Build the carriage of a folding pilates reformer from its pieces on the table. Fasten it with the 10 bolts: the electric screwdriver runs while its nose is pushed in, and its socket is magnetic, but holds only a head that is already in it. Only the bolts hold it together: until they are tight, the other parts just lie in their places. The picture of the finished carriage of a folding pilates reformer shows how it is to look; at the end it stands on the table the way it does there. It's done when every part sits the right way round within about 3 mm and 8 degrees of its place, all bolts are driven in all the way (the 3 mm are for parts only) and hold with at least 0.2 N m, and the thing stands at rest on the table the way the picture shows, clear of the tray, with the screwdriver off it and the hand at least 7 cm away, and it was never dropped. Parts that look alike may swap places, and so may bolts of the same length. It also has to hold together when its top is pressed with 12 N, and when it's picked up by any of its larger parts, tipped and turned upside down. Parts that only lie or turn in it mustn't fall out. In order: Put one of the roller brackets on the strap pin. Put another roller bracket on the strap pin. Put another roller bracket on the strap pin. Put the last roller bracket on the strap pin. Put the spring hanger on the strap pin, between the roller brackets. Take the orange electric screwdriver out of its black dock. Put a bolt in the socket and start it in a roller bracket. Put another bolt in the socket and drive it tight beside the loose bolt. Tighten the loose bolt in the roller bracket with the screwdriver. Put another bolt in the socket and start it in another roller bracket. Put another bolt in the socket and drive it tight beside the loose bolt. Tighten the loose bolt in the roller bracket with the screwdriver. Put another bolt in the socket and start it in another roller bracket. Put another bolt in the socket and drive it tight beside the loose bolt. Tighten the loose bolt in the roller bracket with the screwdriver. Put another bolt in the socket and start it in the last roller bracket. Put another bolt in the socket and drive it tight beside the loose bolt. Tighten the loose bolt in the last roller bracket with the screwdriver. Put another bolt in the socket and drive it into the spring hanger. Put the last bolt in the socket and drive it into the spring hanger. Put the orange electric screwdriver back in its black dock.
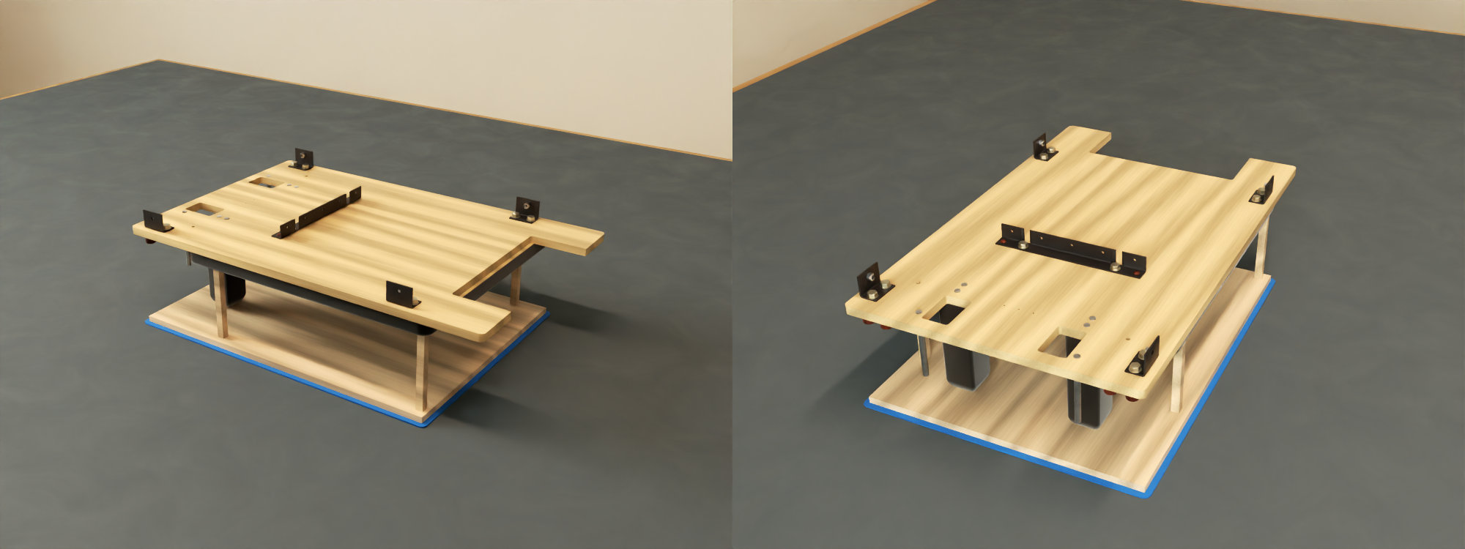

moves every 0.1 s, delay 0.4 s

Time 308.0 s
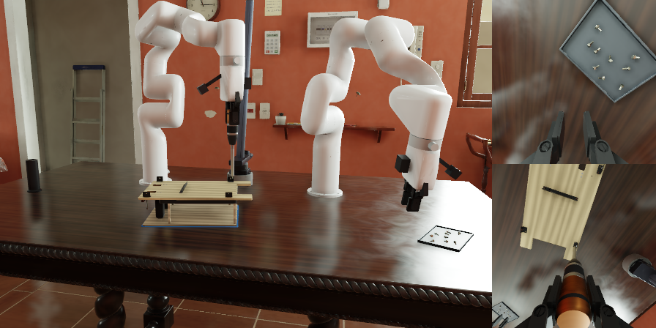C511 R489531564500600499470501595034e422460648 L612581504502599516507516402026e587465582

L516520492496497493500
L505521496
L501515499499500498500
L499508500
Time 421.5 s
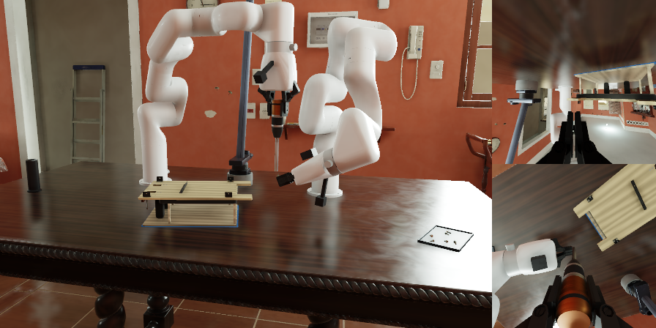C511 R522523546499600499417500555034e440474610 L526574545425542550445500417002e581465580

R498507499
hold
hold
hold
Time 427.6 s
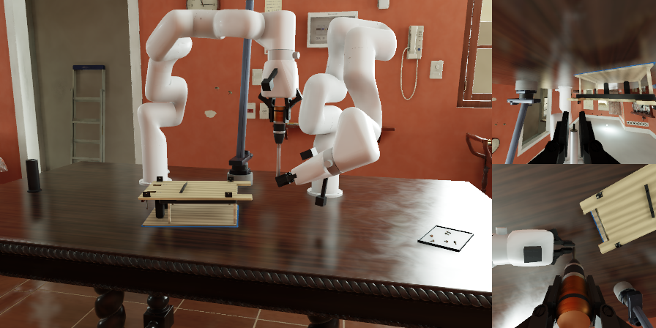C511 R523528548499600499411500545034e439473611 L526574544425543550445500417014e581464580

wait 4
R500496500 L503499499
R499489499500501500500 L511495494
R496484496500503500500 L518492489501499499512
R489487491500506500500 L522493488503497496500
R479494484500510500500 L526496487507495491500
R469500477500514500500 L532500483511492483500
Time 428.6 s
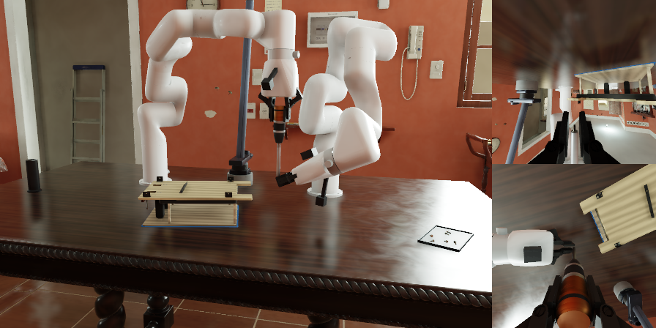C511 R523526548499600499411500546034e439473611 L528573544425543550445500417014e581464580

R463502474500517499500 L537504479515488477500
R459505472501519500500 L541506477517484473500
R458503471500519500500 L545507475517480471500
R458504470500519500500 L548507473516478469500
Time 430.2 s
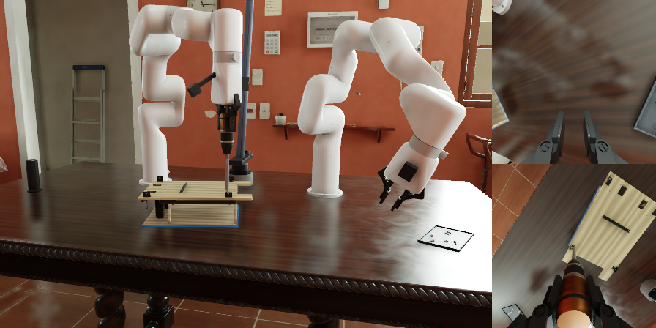C511 R486532521499600500453500588034e428470610 L598580504472592528586537464026e588468575

L532510485498478485500
L520517491498486490500e506507491
L510523496499493495500
L504520499499497498500
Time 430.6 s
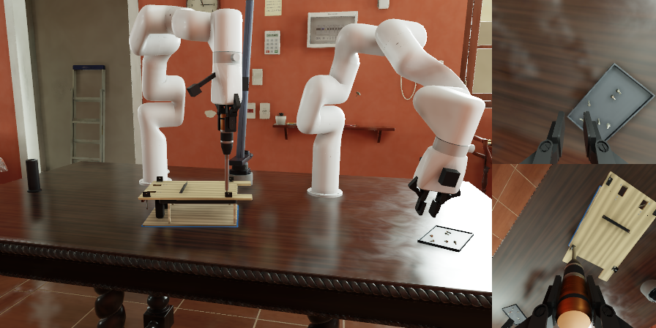C511 R486532521499600500453500588034e428470610 L617582494490597520599509506026e589471570

L501512499
hold
hold
hold
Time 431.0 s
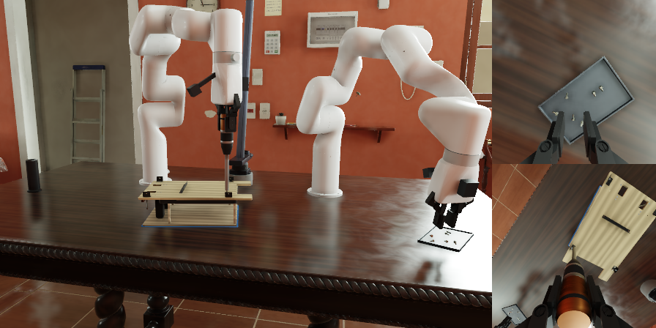C511 R486532521499600500453500588034e428470610 L623589491496598517598500521026e591474566

hold
hold
hold
hold
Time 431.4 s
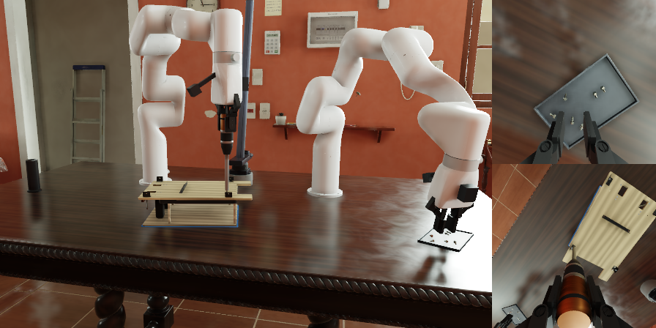C511 R486531521499600500453500588034e428470610 L623590491496599517598500521026e592474565

hold
hold
hold
hold
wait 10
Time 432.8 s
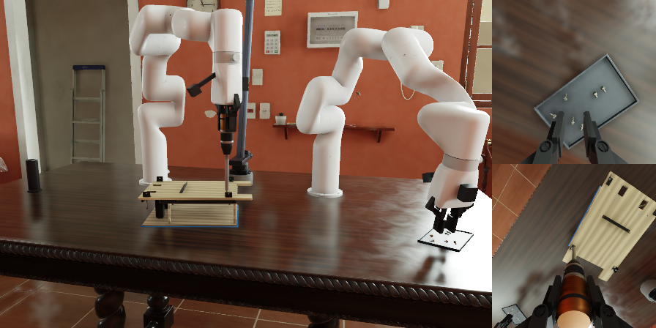C511 R486532521499600500453500588034e428470610 L623591491496599517598500521026e591474566

R499499499
R498500498
R498503498
R499505499
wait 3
R501499500
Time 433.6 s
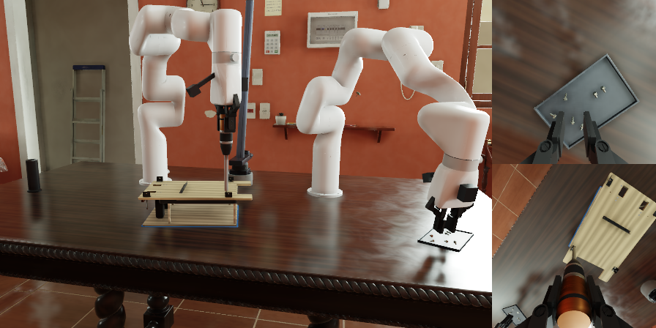C511 R486532521499600500453500588034e427470610 L623591491496599517598500521026e591474566

hold
hold
R500500500
hold
R500501500
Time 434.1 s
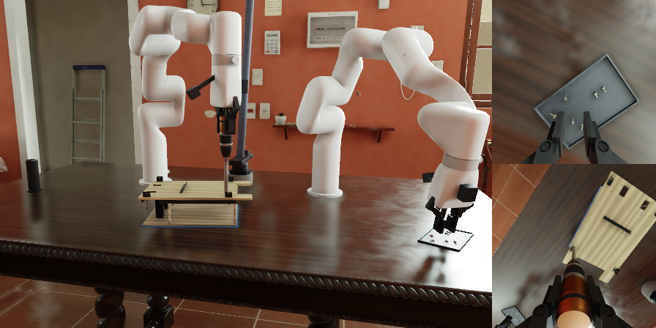C511 R486533521499600500453500588034e428470610 L623591491496599517598500521026e591474566

hold
R500501500
hold
R500501501
hold
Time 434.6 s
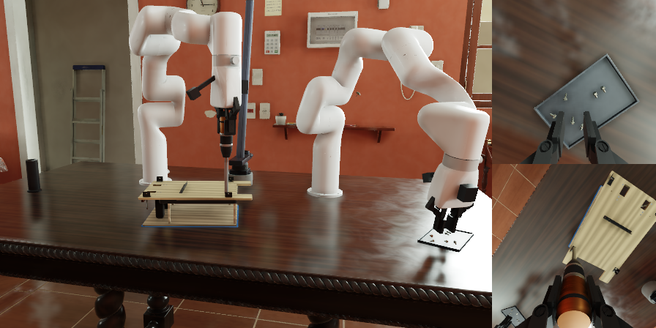C511 R486534521499600500453500588034e428470610 L623591491496599517598500521026e591474566

hold
R500501500
hold
hold
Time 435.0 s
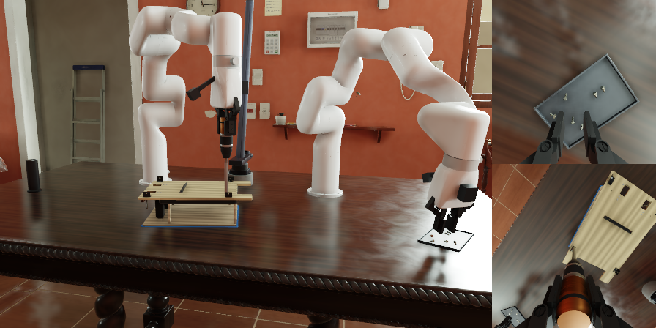C511 R486534521499600499453500588034e427470610 L623591491496599517598500521026e591474566

hold
hold
hold
hold
R500500500
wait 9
R500499501
hold
R500499500
hold
hold
hold
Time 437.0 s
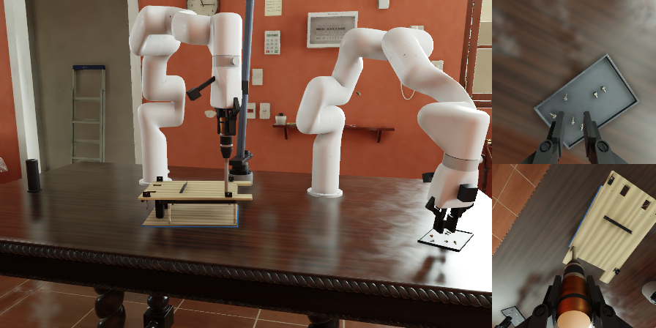C511 R486534521499600500453499588034e428470610 L623591491496599517598500521026e591474566

hold
hold
hold
hold
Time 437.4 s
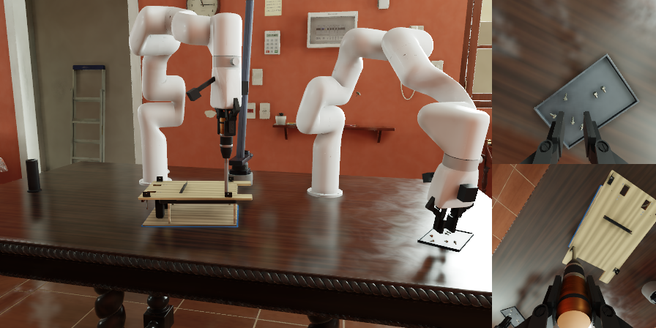C511 R486534521499600500453500588034e428470610 L623591491496599517598500521026e591474566

R500500500
R500501500
hold
R500501500
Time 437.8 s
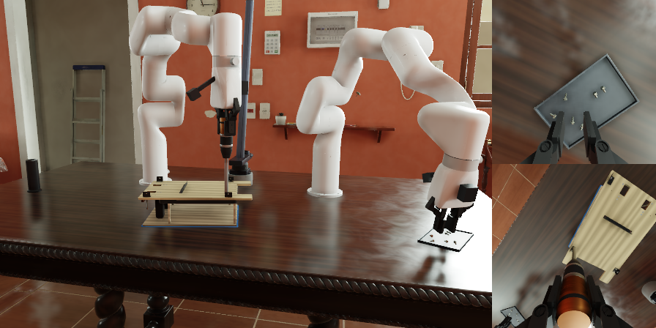C511 R486534521499600500453500588034e428470610 L623591491496599517598500521026e591474566

hold
hold
R500500500
hold
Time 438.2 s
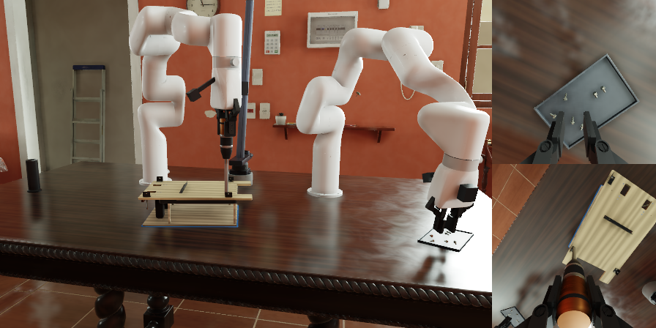C511 R486534521499600500453500588034e427470610 L623591491496599517598500521026e591474566

hold
R500499500
hold
hold
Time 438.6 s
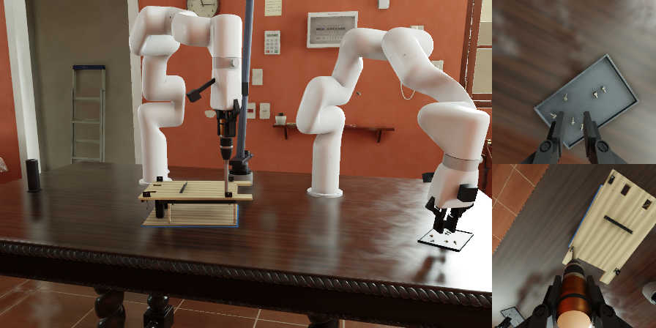C511 R486535521499600500453500588034e428470610 L623591491496599517598500521026e591474566

R500500500
hold
R500501500
hold
R500502500
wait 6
R500503500
R500504500
R500505500
hold
R500505500
R500506501
hold
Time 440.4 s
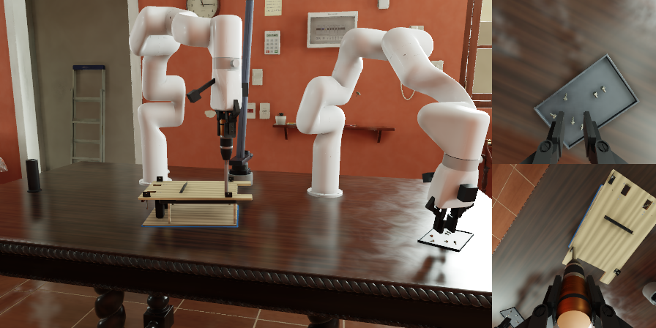C511 R486535521499600500453500588034e428470610 L623591491496599517598500521026e591474566

hold
R500505500
R500506500
hold
hold
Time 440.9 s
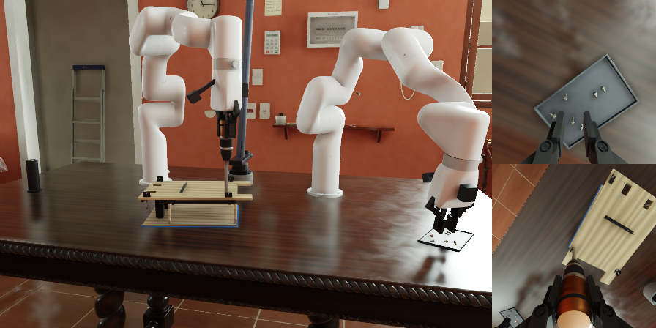C511 R486536521499600500453500588034e428470610 L623591491496599517598500521026e591474566

R500506500
hold
R499506500
hold
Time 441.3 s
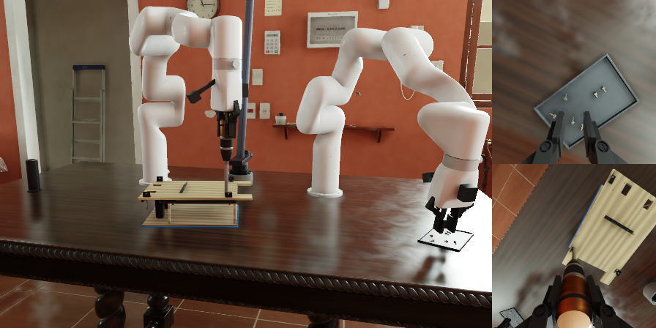C511 R486536521499600500453500588034e428470610 L623591491496599517598500521026e591474566

R499506500
R500506500
hold
hold
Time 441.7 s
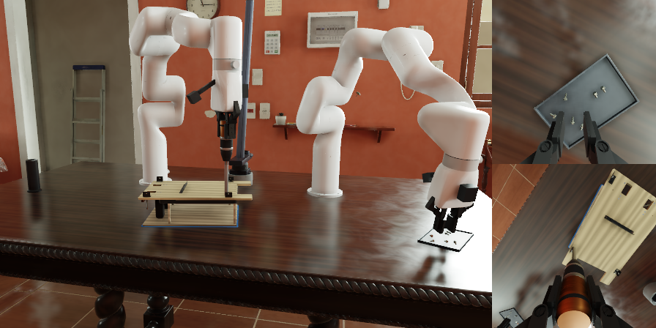C511 R486536521499600500453500588034e428470610 L623591491496599517598500521026e591474566

R500506501
hold
R500506500
R500506500
